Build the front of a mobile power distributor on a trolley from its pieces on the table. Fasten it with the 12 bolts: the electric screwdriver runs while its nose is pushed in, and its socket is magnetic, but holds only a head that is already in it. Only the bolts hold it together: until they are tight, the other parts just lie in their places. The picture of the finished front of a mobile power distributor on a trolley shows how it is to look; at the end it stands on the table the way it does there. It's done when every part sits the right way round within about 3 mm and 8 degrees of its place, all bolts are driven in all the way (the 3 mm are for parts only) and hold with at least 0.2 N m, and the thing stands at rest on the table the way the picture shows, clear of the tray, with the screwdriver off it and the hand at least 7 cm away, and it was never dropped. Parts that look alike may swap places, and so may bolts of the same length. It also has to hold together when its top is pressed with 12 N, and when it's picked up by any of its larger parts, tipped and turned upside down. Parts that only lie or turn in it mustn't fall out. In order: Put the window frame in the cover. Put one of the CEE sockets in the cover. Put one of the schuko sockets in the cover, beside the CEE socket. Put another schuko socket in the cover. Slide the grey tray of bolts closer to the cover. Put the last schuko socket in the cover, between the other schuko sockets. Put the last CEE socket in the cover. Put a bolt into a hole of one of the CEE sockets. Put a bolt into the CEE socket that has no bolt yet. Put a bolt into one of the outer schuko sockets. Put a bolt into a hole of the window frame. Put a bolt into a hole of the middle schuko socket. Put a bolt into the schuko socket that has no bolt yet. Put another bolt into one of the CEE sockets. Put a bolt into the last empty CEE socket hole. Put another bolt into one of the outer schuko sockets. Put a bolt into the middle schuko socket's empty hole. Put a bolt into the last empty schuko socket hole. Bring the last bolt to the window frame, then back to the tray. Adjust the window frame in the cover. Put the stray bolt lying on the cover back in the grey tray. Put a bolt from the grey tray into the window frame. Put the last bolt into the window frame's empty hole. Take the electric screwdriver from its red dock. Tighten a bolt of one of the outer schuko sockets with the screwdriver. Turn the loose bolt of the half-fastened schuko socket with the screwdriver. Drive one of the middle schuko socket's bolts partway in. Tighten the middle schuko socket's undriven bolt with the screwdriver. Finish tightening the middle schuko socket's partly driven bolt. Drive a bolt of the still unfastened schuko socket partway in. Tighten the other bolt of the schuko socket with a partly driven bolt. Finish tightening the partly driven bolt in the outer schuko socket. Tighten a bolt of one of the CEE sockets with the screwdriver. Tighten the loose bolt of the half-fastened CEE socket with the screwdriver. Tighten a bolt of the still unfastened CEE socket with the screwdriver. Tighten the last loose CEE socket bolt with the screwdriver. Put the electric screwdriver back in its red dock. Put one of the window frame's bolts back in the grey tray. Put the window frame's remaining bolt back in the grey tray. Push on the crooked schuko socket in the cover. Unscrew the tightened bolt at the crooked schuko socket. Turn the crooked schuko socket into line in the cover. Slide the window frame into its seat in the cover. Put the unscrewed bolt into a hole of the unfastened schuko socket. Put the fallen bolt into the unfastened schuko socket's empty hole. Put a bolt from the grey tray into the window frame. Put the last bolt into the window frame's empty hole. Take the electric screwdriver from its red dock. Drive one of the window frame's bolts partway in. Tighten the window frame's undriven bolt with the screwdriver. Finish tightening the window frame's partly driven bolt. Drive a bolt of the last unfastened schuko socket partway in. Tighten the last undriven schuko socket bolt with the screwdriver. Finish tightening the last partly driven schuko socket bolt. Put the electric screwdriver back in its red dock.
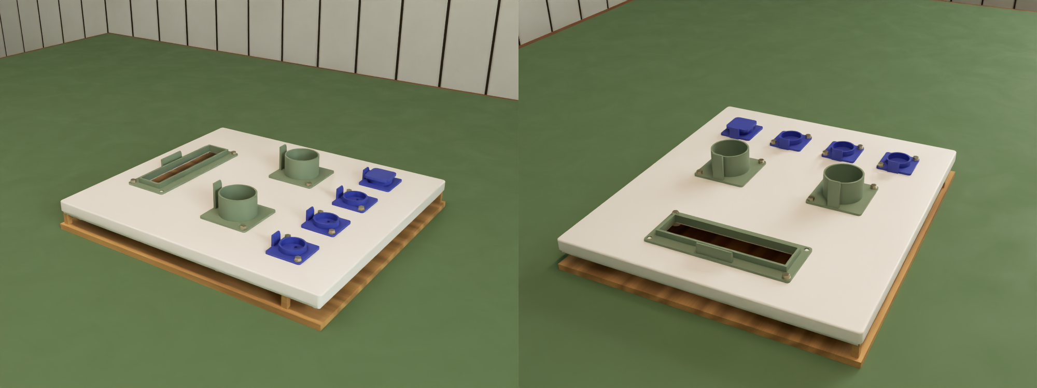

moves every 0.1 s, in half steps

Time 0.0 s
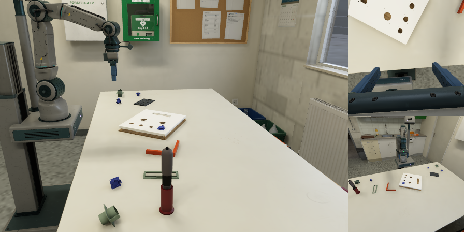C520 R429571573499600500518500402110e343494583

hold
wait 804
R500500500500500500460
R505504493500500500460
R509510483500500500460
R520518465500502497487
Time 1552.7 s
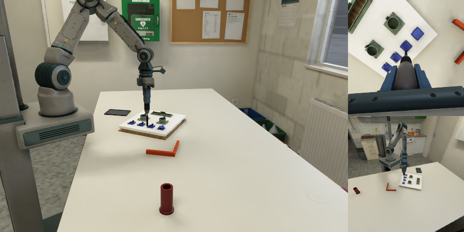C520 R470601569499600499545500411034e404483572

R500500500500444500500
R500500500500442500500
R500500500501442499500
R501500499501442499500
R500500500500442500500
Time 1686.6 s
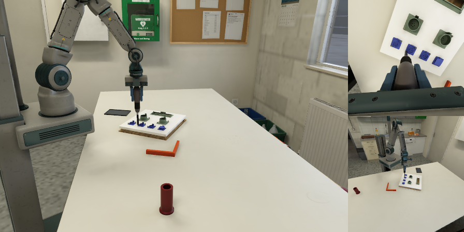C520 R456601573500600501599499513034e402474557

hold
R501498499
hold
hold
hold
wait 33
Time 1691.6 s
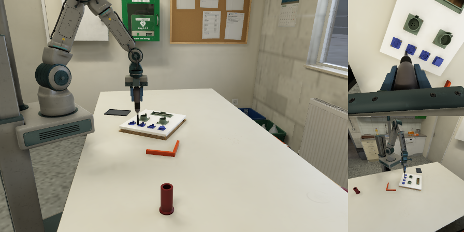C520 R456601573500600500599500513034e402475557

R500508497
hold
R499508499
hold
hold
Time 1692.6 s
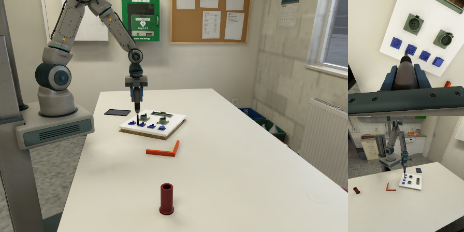C520 R456602574501600500599499513034e402475558

hold
hold
hold
R500500500
R500498500
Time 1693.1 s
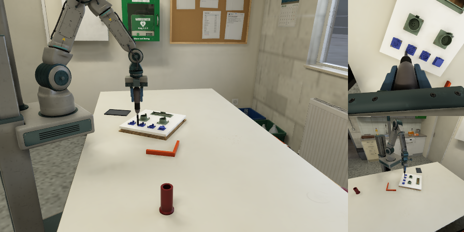C520 R456602574501600499599500513034e402475558

hold
hold
hold
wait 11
R503500500
R506498500500500503500
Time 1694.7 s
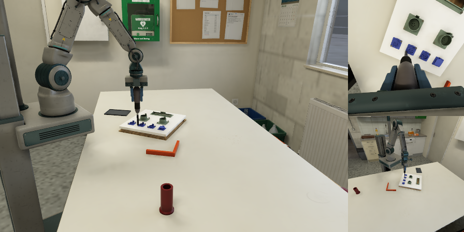C520 R456601574500600499599500513034e402475558

R513498502500500508500
R518500502498500513500
R524500502498500518500
R527502502498500521500
R528502504498500521500
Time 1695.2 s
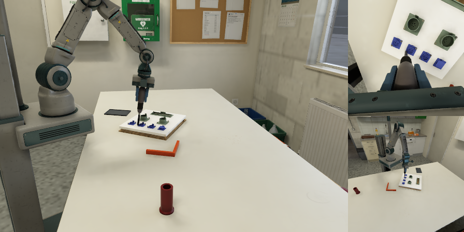C520 R462602575484599497598516513034e410480562

R528504504498500521500
R527504505498500521500
R528506504498502521500e547542525
R524506502496502520500
R521506502497500517500
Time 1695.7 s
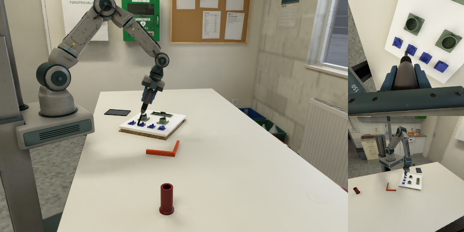C520 R468603576464593494592536512034e423490567

R515504502498500513500
R511500500500500508500
R504494502
R500490500499500501500
R500490500
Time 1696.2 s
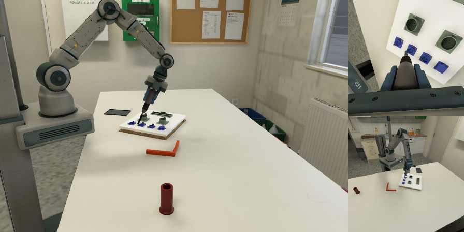C520 R470603576459591493590541512034e427493568

hold
hold
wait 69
R500496500
R500492500
R499486501500502500500
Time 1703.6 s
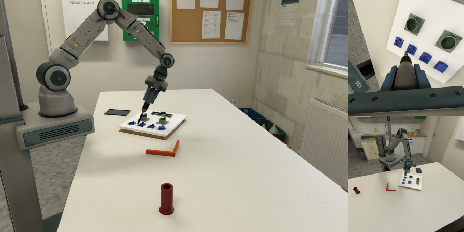C520 R470602576459591493590541512034e427493568

R499478501500510497500
R497474503500522494500
R496474504500536489500
R494476505499548484500
R494480505495556480500
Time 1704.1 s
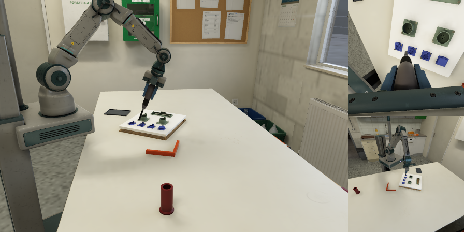C520 R469597577466594503593534489034e421487565

R493484504494562479500
R491488505492566480500
R493486504489566480500e443472501
R491486502488566481500
R490488501487564482500
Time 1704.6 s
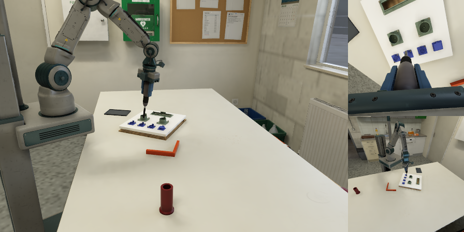C520 R468594578486599508579516441034e407479564

R492488500485558487500
R494488500485550489500
R494490500489538494500
R494494500493526495500e477502516
R497496500497514497500
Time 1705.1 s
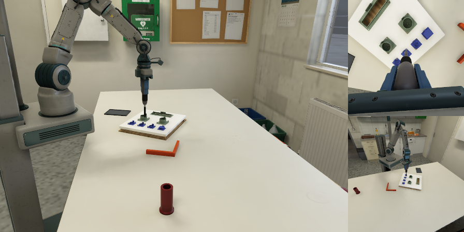C520 R466591578499600500545501411034e398478567

R499498501499504499500
hold
hold
hold
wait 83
R499500499
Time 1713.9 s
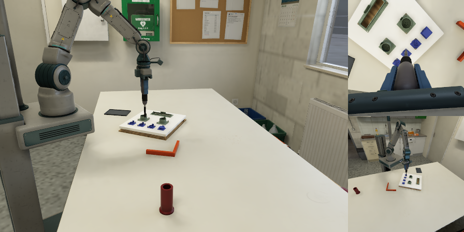C520 R466591578499600500543500410034e397478568

R499510499
R499520499
R500530500
R499534499
R499526499
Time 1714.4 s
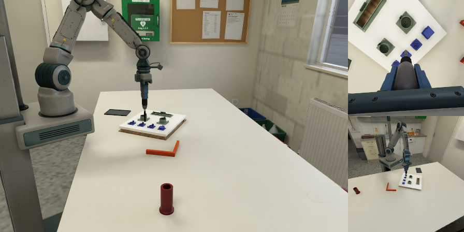C520 R466597578499600499543500410034e400480570

R497512500
R500502500
hold
hold
hold
hold
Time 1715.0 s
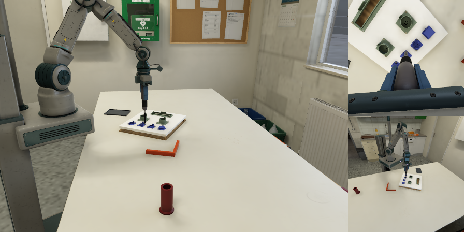C520 R466599578499600500543500410034e401481571

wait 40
R500502500
R499504499
R499506499
R500504500
hold
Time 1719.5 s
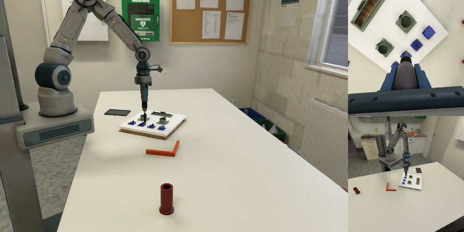C520 R466600577500600500543500410034e401481571

R500502500
hold
hold
R500504500
hold
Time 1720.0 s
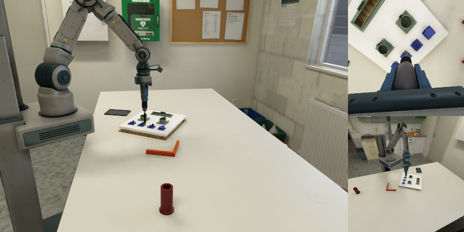C520 R466600577499600500543500410034e401481571

hold
R500502500
hold
hold
hold
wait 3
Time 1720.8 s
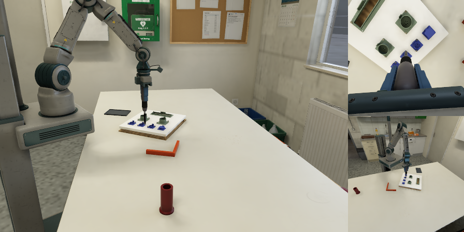C520 R466601577499600500543500410034e402481571

hold
hold
hold
hold
hold
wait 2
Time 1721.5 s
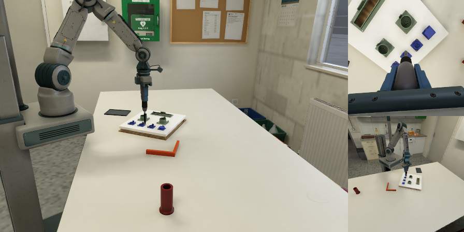C520 R466601577499600500543500410034e402481571

hold
hold
hold
hold
hold
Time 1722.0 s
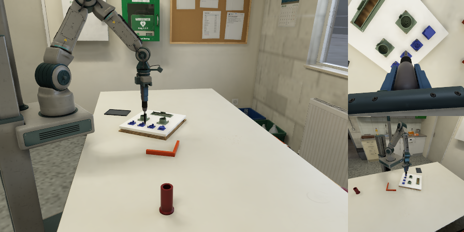C520 R466601577499600500543500410034e402481571

hold
hold
hold
hold
hold
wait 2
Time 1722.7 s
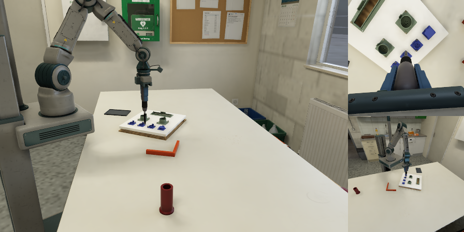C520 R466601577499600500543500410034e402481571

hold
hold
hold
hold
hold
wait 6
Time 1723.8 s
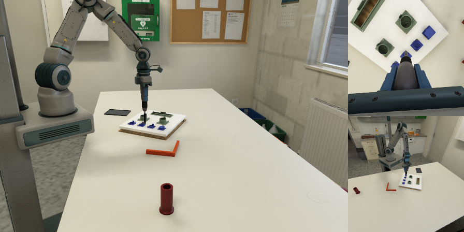C520 R466601577499600500543500410034e402481571

hold
hold
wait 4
R500504500
R500506500
hold
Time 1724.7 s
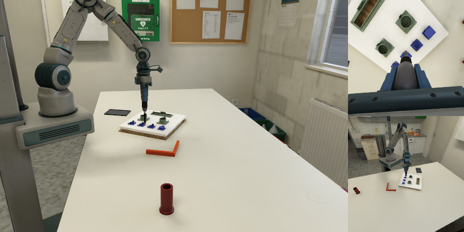C520 R466601577499600500543500410034e402481571

hold
hold
R500502500
hold
hold
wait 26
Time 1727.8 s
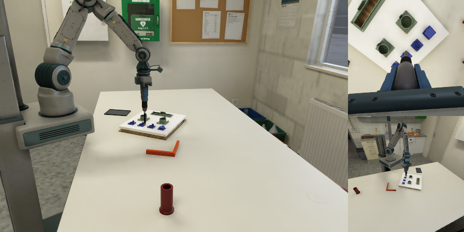C520 R466601578499600500543500410034e402481571

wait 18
R499506499
R499508499
hold
hold
hold
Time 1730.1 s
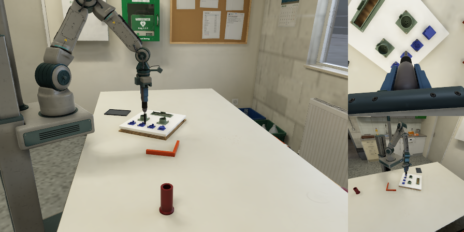C520 R466601578500600500543500410034e402481571

R500502500
R500500500
hold
R500500500
hold
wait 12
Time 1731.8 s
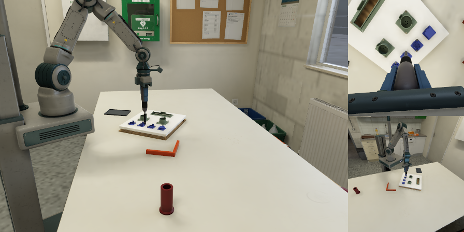C520 R466601578500600500543500410034e402481571

hold
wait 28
R500502500
R500506500
R500510500
hold
